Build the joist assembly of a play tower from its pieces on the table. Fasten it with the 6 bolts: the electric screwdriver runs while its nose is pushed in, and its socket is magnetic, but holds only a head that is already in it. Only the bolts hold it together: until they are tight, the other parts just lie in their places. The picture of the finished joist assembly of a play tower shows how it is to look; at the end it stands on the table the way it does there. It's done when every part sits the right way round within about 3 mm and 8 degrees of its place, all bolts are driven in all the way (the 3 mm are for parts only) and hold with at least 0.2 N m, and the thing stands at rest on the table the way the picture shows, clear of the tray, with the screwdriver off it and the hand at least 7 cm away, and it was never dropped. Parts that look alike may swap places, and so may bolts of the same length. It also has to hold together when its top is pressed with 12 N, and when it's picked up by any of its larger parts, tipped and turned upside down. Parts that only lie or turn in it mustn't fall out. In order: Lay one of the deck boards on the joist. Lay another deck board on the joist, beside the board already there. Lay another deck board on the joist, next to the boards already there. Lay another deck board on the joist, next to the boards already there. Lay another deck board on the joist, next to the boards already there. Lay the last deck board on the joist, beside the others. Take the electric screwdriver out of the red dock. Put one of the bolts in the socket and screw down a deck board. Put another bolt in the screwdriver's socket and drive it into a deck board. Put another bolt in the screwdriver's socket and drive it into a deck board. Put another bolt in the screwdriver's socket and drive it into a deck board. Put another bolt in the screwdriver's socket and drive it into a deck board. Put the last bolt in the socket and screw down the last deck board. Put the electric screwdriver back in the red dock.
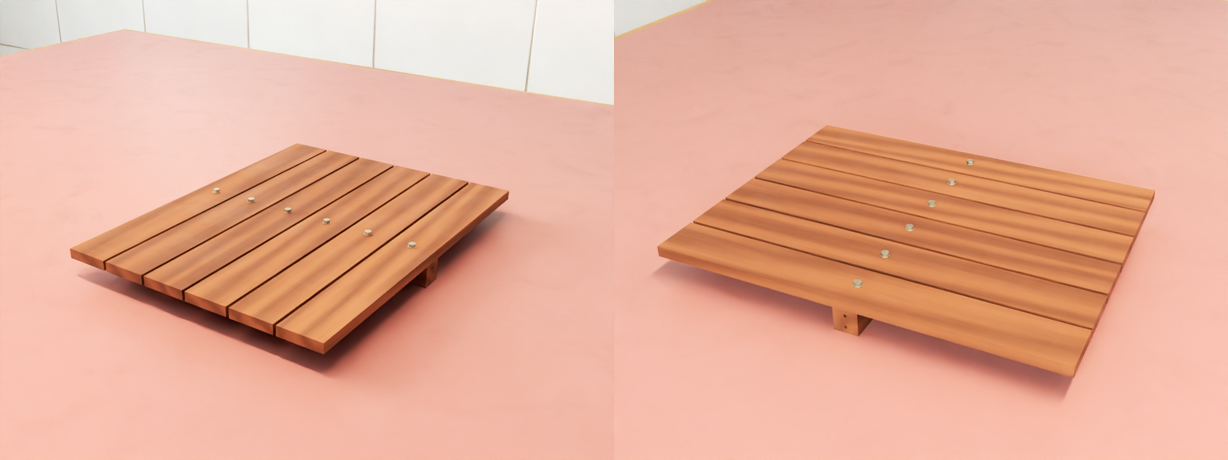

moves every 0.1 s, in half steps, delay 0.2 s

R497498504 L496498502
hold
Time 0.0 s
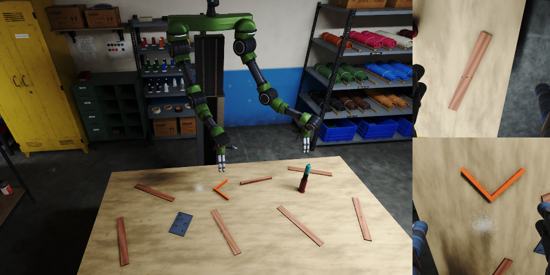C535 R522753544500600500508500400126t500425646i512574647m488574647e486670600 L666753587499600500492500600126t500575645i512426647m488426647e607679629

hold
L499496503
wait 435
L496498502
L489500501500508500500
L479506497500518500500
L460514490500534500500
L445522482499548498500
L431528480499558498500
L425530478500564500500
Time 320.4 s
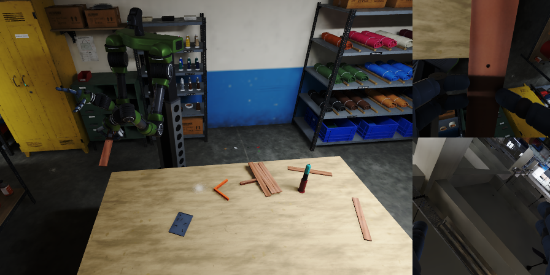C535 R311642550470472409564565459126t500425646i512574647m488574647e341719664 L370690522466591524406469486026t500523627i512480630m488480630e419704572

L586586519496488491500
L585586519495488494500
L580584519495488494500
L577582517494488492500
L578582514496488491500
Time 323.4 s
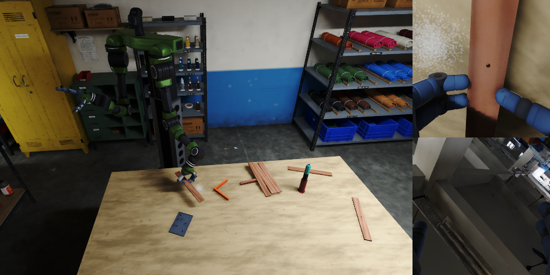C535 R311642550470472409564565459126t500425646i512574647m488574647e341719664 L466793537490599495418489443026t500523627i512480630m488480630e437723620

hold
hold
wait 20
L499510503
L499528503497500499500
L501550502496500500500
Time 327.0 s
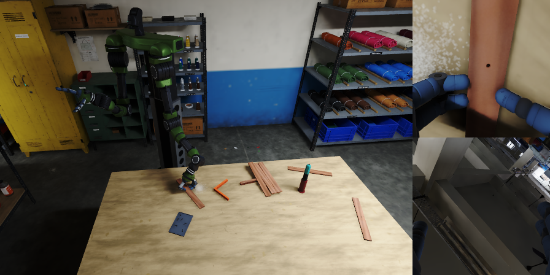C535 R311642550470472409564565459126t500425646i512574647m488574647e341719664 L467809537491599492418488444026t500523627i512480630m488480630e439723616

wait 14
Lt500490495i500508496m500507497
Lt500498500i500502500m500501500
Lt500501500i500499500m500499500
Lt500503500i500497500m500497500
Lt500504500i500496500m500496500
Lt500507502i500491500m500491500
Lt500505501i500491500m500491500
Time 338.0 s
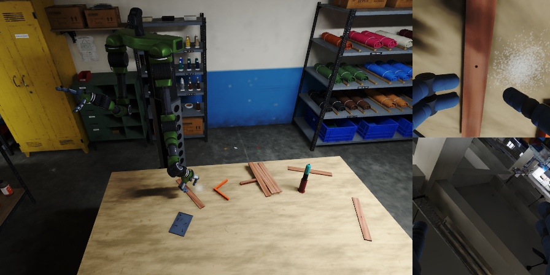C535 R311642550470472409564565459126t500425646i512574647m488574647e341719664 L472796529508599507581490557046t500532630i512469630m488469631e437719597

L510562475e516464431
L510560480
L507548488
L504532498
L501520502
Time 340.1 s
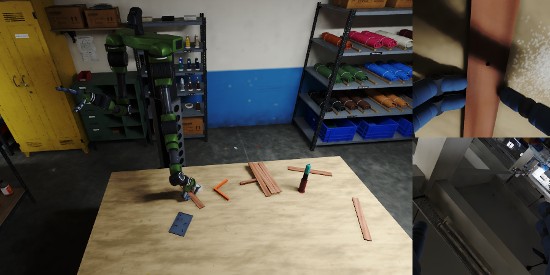C535 R311642550470472409564565459126t500425646i512574647m488574647e341719664 L474810524508600506581490557030t500525628i512478629m488478629e441711583

Lt500489495i500512496m500512496
Lt500488495
hold
Lm500512496
Lt500487494
Li500512495
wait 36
L500502509
L500486509
L501464506
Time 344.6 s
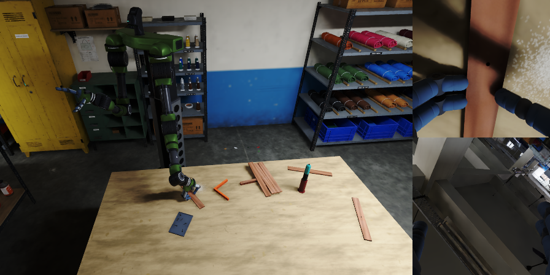C535 R311642550470472409564565459126t500425646i512574647m488574647e341719664 L474810524508599506581489557027t500523626i512479629m488478629e440711582

L501428502
L499406494500506500500t500485492m500512495
L490410485499522498500i500512496
L483430473501540497500
L478458464501552497500
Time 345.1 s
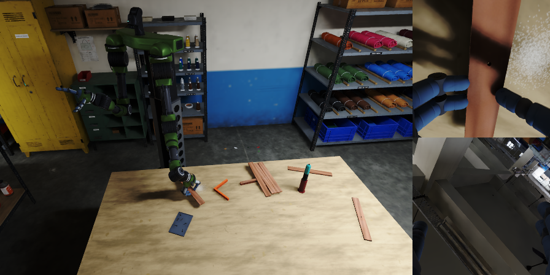C535 R312642550470471409564565459126t500425646i512574647m488574647e341719664 L474797523508599506584490554027t500524627i512480629m488480629e439715591

L478478459501556497500
L479490461501556497500
L477494462501556497500
L478494464499554498500
L480492467499550498500
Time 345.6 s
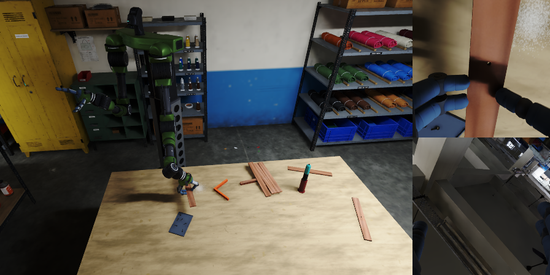C535 R311642549470472409564565459126t500425646i512574647m488574647e341719664 L470791515512599503597488521027t500524627i512480630m488480629e436716593

L485494474499538498500
L489494481499526498500m500511495
L493496490499514498500
hold
L498498501
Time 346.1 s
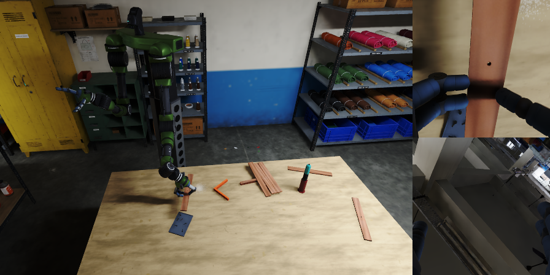C535 R311642550470472409564565459126t500425646i512574647m488574647e341719664 L467791508513599500599487491027t500524627i512480630m488480629e434717594

L499498503498500501500
hold
hold
hold
hold
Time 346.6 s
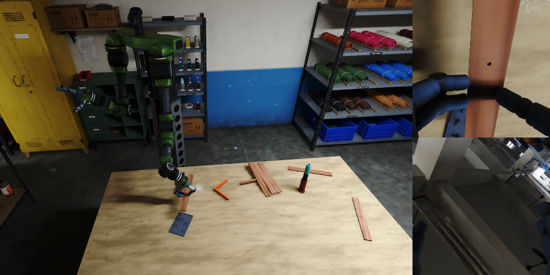C535 R311642550470472409564565459126t500425646i512574647m488574647e341719664 L467791508513599499599487489027t500524627i512480630m488480629e434717595

Lm500511496 B499501501
B495508508
B486519520
B477532533
L512502503501500502500 B470540542
B468543545
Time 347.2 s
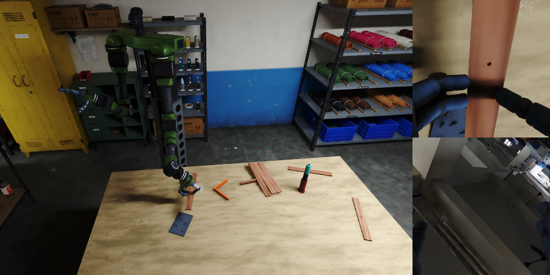C535 R324642545475472407566564462126t500425646i512574647m488574647e350719661 L482790512514599500599486495027t500524627i512480630m488480630e447717597

B470540541
B477531532
B487517518
B495508509
B494513513
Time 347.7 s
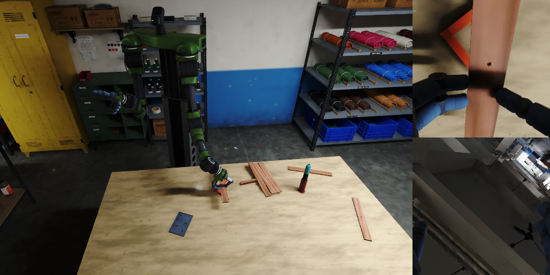C535 R369641538487471405570565470126t500425646i512574647m488574647e373719656 L528791525512599502599488507027t500524627i512480630m488480630e477717604

B488526525
B481539536
B477546542
B476547542
Lt500484491 B479541537
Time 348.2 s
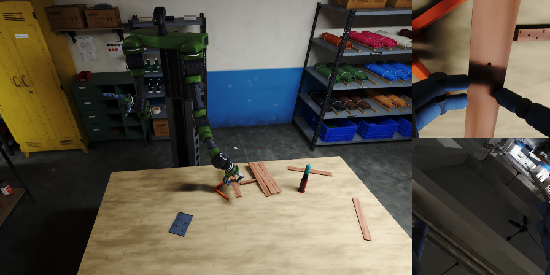C535 R389642534495472404573565477126t500425646i512574647m488574647e387719653 L551790534514599503598486515027t500524627i512480630m488480630e494717608

B485530527
B492515514
hold
hold
hold
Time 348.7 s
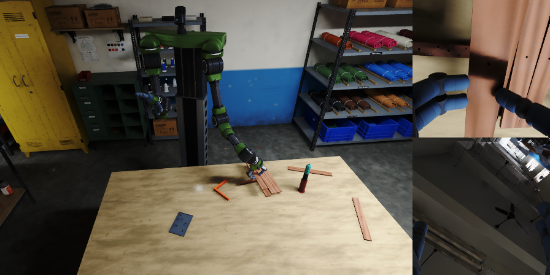C535 R425641532504471404574565484126t500425646i512574647m488574647e411719649 L584791548512599504596487525027t500523627i512480630m488480630e522717617

hold
hold
hold
hold
hold
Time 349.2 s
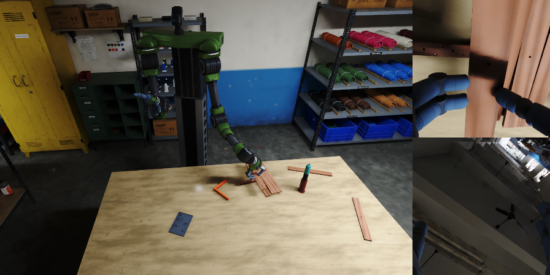C535 R424642532504472404574565484126t500425646i512574647m488574647e411719649 L584791548513599504596487525027t500523627i512480630m488480630e522717617

hold
hold
hold
hold
hold
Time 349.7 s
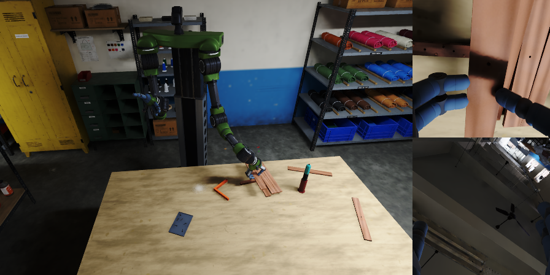C535 R423642532504472404574565484126t500425646i512574647m488574647e411719649 L583790548513599504596486525027t500523627i512480630m488480630e522717617

hold
hold
hold
hold
hold
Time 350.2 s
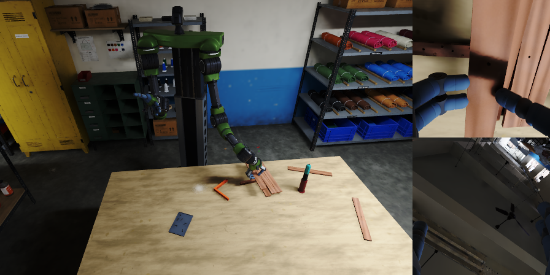C535 R423642532504472404574565484126t500425646i512574647m488574647e411719649 L583790548513599504596487525027t500523627i512480630m488480630e522717617

hold
hold
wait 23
L498506501
L498520496501498502500
L497538495499498503500
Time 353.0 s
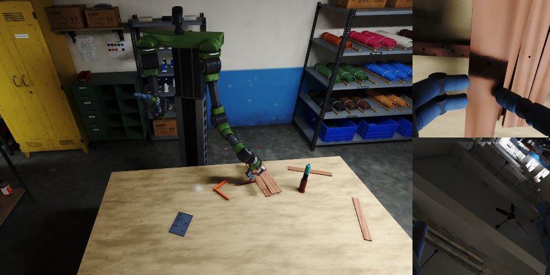C535 R424642532504472404574565484126t500425646i512574647m488574647e411719649 L583791548513599504596487525027t500523627i512480630m488480630e522717617

L497552495499498503500
L497556499
L500548500
L499532503
hold
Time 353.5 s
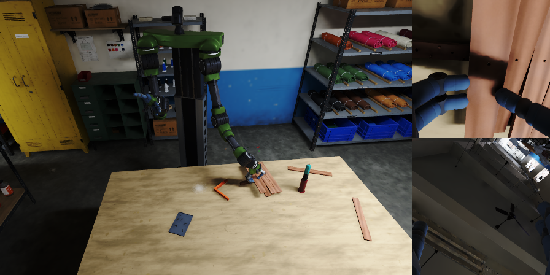C535 R424642532504472404574565484126t500425646i512574647m488574647e411719649 L583799546511599504596488526027t500523627i512480630m488480630e525715613

hold
L499498503
hold
hold
hold
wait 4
